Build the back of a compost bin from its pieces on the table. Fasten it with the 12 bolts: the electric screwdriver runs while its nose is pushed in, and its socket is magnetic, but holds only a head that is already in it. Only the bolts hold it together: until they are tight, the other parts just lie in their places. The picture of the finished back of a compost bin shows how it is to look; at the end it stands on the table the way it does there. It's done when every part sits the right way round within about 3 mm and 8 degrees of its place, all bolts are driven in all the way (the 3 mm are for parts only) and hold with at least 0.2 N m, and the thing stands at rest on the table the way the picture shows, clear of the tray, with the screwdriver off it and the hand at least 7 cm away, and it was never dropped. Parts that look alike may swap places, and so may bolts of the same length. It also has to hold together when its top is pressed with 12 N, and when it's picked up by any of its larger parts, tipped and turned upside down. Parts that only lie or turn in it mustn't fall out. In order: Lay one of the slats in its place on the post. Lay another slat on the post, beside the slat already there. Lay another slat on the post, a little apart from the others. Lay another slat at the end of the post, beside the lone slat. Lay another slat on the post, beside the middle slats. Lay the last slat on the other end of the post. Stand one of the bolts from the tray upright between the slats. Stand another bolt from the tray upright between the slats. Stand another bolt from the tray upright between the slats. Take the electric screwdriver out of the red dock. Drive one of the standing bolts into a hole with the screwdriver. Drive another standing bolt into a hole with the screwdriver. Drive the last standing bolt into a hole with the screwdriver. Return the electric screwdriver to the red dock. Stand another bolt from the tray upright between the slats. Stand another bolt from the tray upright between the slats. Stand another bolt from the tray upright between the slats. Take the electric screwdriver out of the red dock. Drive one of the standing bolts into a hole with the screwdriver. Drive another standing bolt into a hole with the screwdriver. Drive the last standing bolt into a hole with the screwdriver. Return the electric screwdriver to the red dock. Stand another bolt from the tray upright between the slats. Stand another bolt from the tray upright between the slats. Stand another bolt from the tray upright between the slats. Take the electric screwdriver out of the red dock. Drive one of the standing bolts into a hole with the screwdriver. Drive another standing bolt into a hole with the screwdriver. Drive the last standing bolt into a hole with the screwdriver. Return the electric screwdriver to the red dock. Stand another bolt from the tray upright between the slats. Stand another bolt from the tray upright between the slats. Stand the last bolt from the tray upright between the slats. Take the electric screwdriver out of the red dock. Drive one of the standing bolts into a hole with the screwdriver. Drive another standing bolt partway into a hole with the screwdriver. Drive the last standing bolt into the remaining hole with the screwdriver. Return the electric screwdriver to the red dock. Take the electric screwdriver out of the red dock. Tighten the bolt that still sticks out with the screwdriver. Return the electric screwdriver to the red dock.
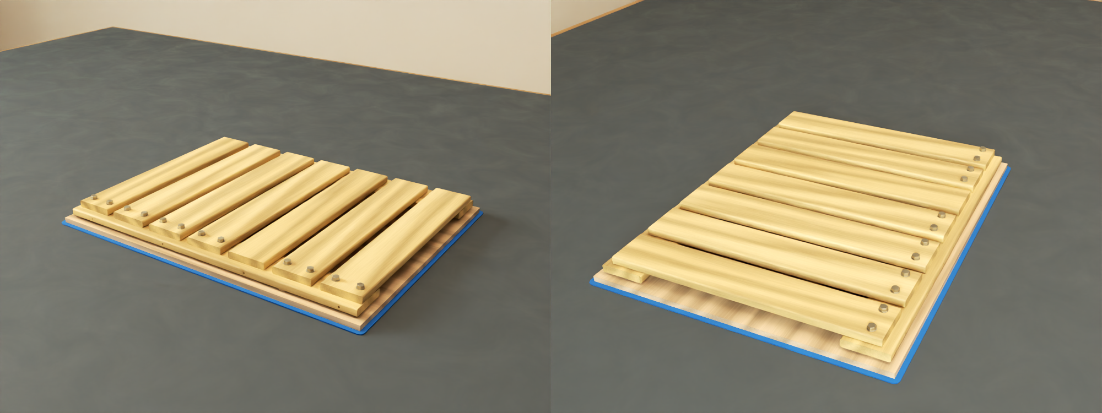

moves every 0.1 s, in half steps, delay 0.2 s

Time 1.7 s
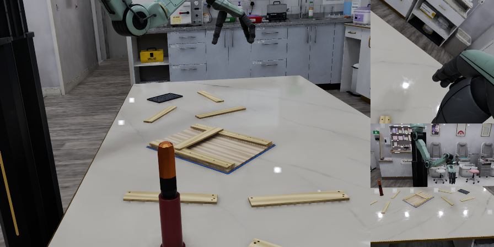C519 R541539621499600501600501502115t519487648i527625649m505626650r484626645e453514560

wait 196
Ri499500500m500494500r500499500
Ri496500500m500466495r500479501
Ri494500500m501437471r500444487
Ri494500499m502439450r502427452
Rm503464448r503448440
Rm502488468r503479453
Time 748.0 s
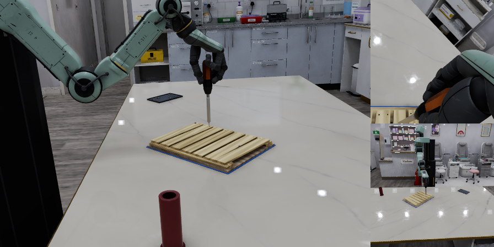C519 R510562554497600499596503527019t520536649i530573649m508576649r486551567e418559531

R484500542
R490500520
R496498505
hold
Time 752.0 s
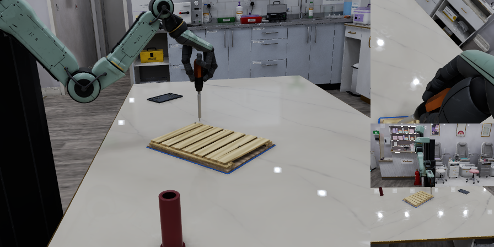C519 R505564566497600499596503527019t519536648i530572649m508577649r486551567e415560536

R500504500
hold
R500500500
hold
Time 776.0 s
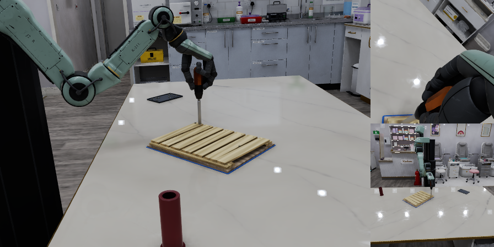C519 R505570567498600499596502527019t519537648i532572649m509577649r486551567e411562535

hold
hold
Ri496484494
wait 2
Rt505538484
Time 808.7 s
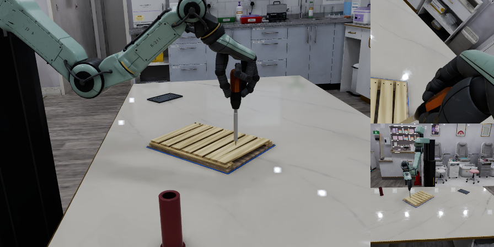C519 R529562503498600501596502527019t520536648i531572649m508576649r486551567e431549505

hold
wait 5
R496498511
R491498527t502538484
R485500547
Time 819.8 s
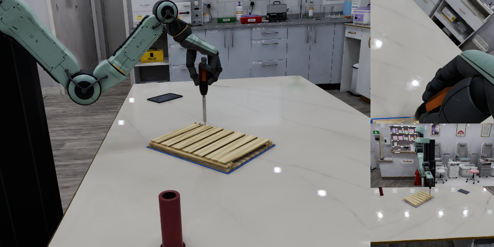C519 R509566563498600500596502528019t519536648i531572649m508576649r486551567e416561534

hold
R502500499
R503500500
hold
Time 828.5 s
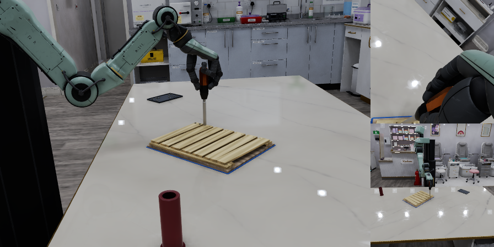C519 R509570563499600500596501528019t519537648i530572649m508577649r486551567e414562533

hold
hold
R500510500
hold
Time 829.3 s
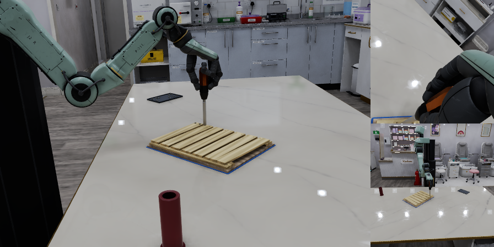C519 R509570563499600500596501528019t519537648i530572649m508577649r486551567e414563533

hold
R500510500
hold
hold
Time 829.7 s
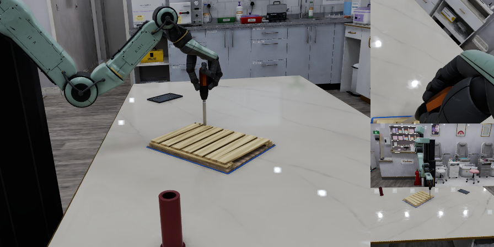C519 R509570563499600500596501528019t519537648i530572649m508577649r486551567e414563533

R497510500
hold
R500510497t518537485i498491497m499474488
Rt524537485i499494498
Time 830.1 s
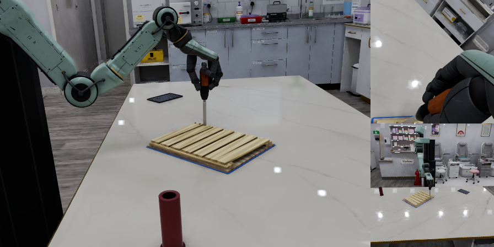C519 R509570563499600501596501528016t505538646i530567647m509579649r486551567e414563533

Ri498492497
R499512498t516538484i497489495
Rt510538484i496485494
R497510500t504537484i496483494m497477489
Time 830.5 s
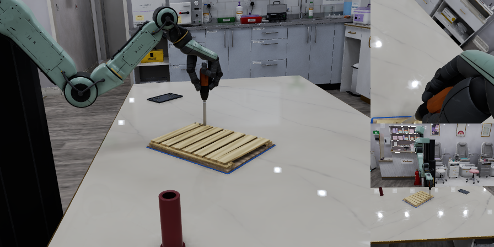C519 R509570563499600501596500528019t520537648i532573649m510578649r486551567e414563533

Rt502538484m497479490
R500510500
Rt501538484
hold
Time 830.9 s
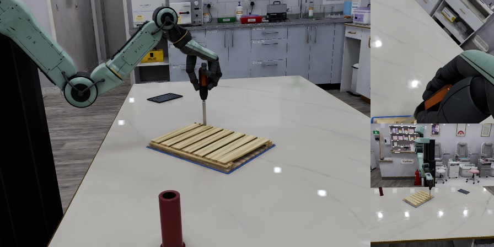C519 R509570563499600500596501528019t524537648i530574649m509576649r486551567e414563533

hold
hold
Rt501538484
hold
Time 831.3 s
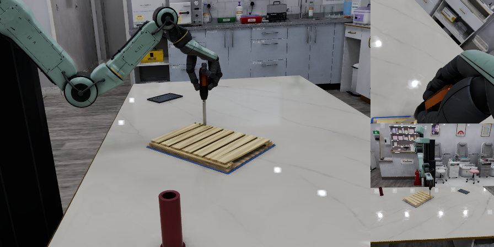C519 R509570563499600500596501528019t523537648i530574649m509576649r486551567e414563533

Rt500537484
hold
Ri498483494
hold
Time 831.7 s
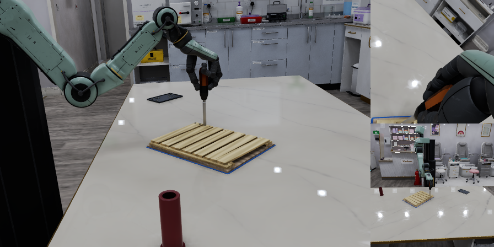C519 R509570563499600500596501528019t522537648i530574649m509576649r486551567e414563533

hold
R497512500
Rt500537484
hold
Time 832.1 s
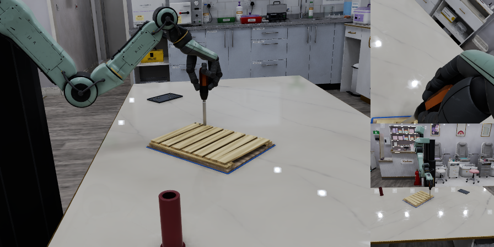C519 R509570563499600500596501528019t522537648i531573649m509576649r486551567e414563533

hold
hold
Rm498478489
hold
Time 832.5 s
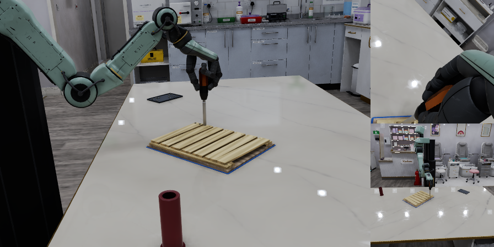C519 R509570563499600500596500528019t522537648i531573649m509576649r486551567e414563533

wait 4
Rt500537484
hold
hold
hold
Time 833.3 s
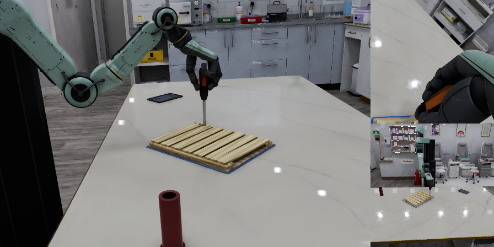C519 R509570563499600500596500528019t521537648i531573649m508577649r486551567e414563533

hold
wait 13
Rt500537484
hold
hold
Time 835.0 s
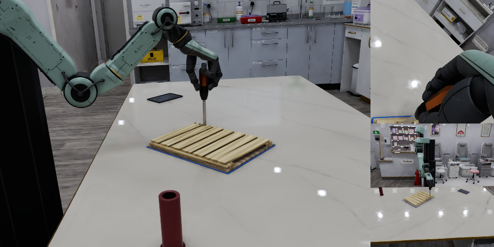C519 R509570563499600500596500528019t521537648i531573649m508577649r486551567e414563533

Ri497485495
hold
hold
hold
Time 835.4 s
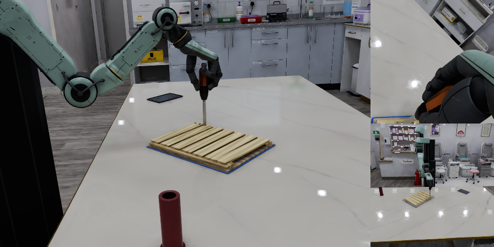C519 R509570563499600500596500528019t520537648i531573649m508577649r486551567e414563533

hold
hold
Rt501537485
hold
hold
Rt501538484
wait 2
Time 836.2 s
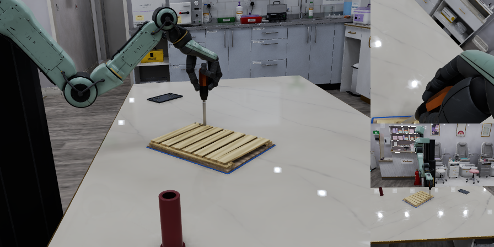C519 R509570563499600500596500528019t519536648i531572649m508577649r486551567e414563533

Rt502538484
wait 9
Rt503538484
R500508500
R500496500
R500484500
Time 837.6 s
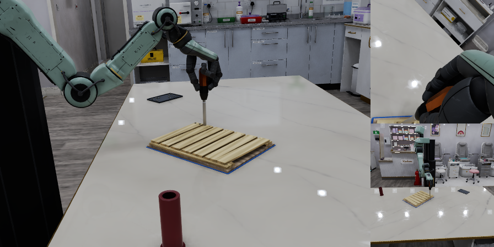C519 R509570563499600500596500528019t519537648i531572649m508577649r486551567e414563533

R500476500
R500466500
R499466498
R500468497
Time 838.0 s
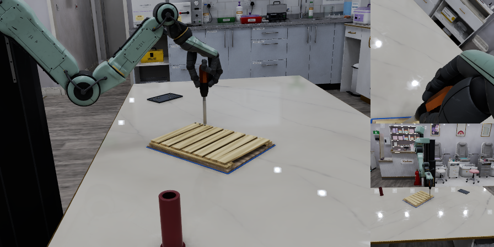C519 R509566563499600500596501528019t519537648i531572649m508577649r486551567e416561534

R499466496
R502464489
R503468465500504500500
R504474439500508500500
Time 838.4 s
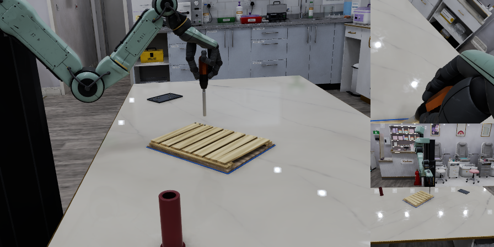C519 R509558562499600500596501528019t519537648i531572649m508577649r486551567e420558534

R504480419500508500500
R504484409500510500500
R502486403500510500500
R498484401500510500500
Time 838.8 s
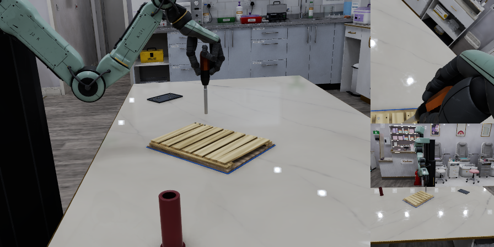C519 R510554545499600501598501521019t519537648i531572649m508577649r486551567e422558527

R498484401498510501500
R499486403498510501500
R498488401500510500500
R495486401500510500500
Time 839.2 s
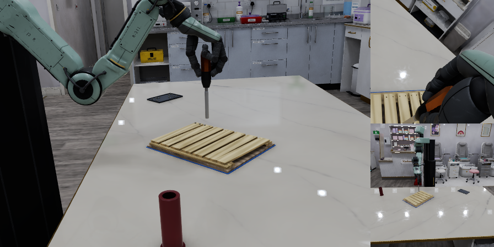C519 R510551523499600501599501514019t519537648i531572649m508577649r486551567e423557517

R493484402498510501500
R492486403498510501500t504538484
R491490402500512500500
R488490401499510498500
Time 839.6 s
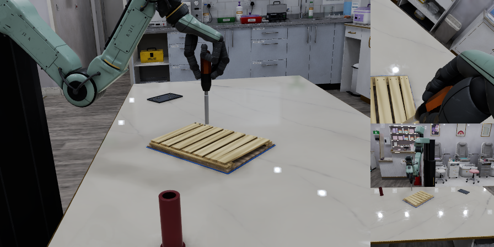C519 R509548501499600501600501506019t519537648i531572649m508577649r486551567e424555506

R488488401499510498500
R487486404500510500500
R485486404498510501500
R481486402498510501500
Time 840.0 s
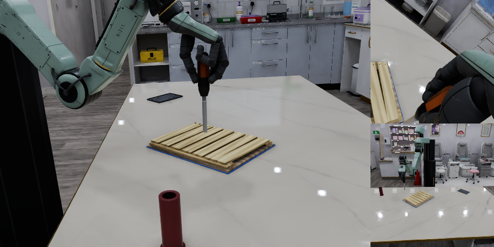C519 R506546479499600501600501498019t520537648i531572649m508577649r486551567e423553495

R479486403499510498500
R477488404499510498500
R476488405500512500500
R476486405500510500500
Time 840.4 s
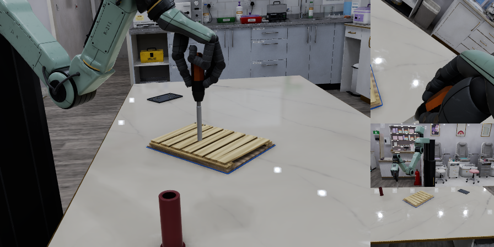C519 R502544457500600501600501490019t520537648i531572649m508577649r486551567e421550484

R474486407500510500500
R473484405497510500500
R471486406497510500500
R470488407500510500500
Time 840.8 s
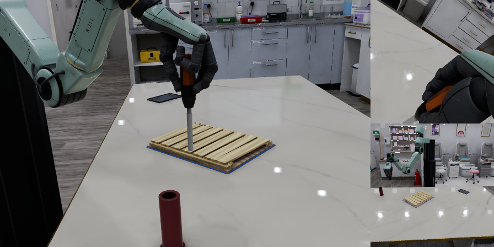C519 R496541436499600501598501483019t520537648i531572649m508577649r486551567e419545473

R471490409500508500500
R475490411499506498500
R480496415
R486502422
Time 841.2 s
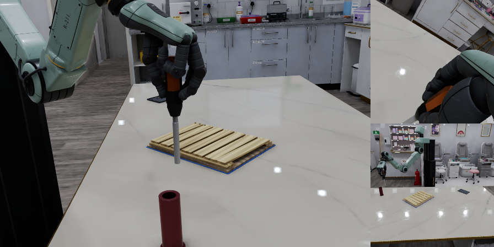C519 R490539415500600502597501477019t520537648i531572649m508577649r486551567e415540462

R491504442
R494502462
R497498482497502500500
hold
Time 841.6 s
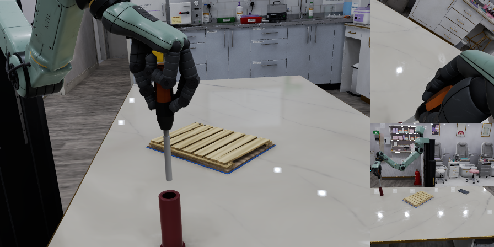C519 R487540402500600502597501476019t520537648i531572649m508577649r486551567e413535455

hold
hold
hold
R500498500
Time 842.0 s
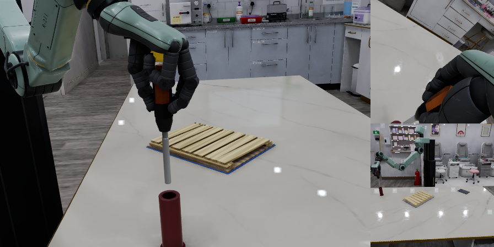C519 R487540401500600501597500476019t520537648i531572649m508577649r486551567e413535456

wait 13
Ri497485494
hold
R498504501
R496518501502500499500
R496532501
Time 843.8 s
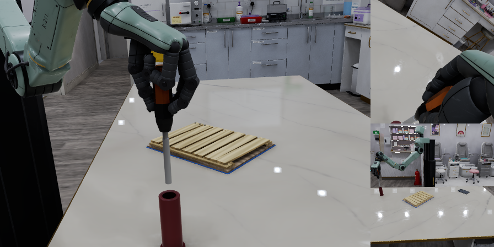C519 R487541401500600501597500476019t520537648i530572649m508577649r486551567e413535456

R496538501500500497500
R496542501
R499542498
R499542498
